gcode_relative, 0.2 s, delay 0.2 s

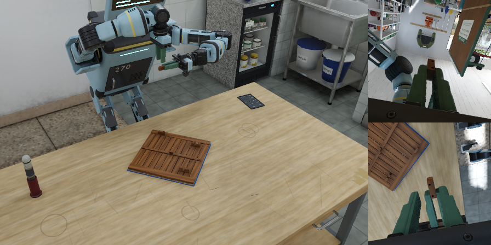R 446 -10 410, 0 0 -100, -100 0 0, 28. L 443 17 360, 0 -100 0, 100 0 0, 10. Base. Camera 1790 -829 1143, -67 48 -57, 57 82 3

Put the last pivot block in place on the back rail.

T2 G91 G1 X0.0 Y0.0 Z0.0 A0.0 B0.0 C0.0 S0.0
M100 (base) 29.0 -13.4 0.0
